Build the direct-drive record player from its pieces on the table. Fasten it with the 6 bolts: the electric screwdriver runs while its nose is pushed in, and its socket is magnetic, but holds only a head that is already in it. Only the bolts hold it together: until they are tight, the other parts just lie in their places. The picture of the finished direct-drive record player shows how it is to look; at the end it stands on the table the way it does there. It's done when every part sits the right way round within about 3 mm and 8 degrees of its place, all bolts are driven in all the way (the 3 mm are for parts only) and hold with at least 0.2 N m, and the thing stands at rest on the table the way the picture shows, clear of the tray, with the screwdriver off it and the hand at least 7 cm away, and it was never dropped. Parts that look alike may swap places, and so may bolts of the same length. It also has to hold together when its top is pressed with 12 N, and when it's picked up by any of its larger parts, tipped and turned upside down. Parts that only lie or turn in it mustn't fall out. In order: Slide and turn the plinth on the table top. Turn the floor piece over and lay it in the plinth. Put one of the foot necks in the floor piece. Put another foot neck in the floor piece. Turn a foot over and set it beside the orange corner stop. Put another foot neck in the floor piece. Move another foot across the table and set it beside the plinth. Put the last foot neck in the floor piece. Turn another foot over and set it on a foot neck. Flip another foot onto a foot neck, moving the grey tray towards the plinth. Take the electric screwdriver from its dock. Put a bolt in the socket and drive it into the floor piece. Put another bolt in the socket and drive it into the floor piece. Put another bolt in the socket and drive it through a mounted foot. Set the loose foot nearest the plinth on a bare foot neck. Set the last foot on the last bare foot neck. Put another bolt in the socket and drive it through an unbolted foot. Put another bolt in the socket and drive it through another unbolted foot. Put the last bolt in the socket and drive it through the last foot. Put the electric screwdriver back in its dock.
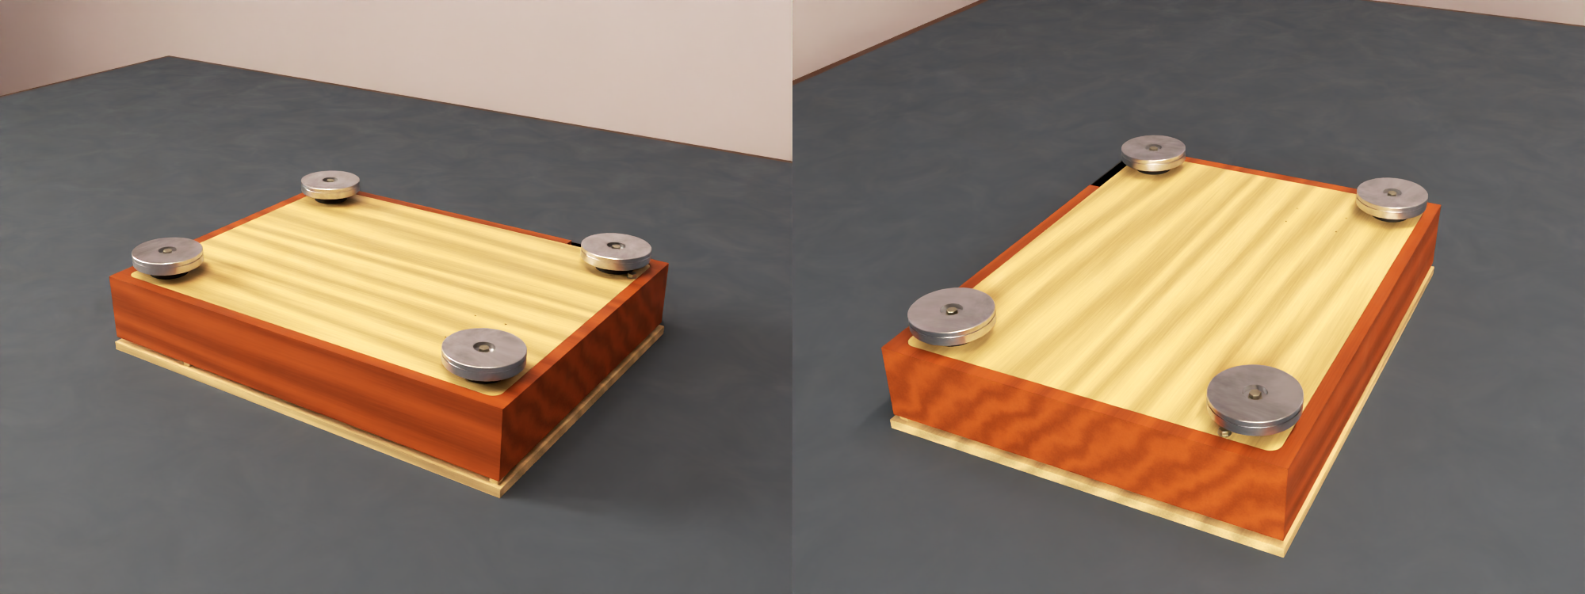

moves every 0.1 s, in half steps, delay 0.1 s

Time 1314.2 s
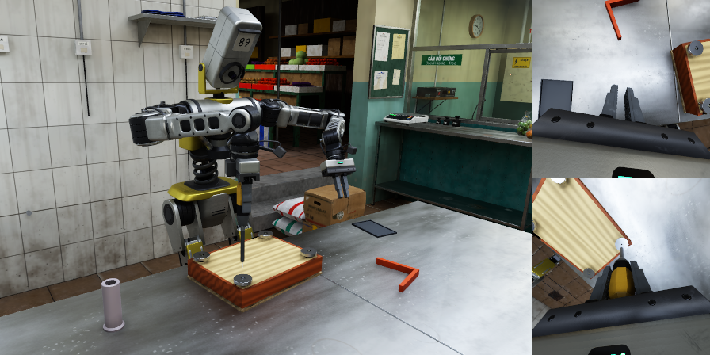C515 R490586494501600500525500403033e425542525 L572609596517587453406500467014e575554693

hold
hold
hold
hold
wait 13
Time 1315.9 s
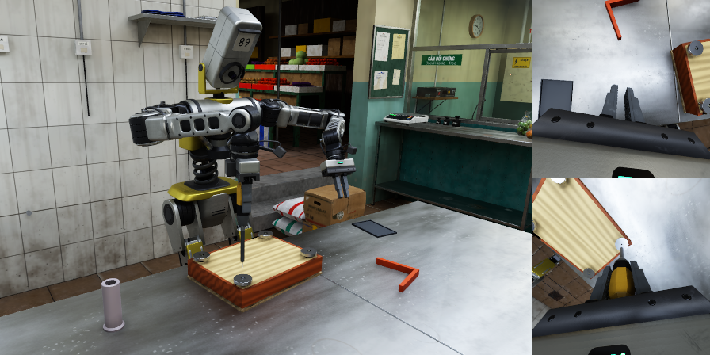C515 R490586494501600500525500403033e425542525 L572609596517587453406500467014e575554693

hold
hold
hold
hold
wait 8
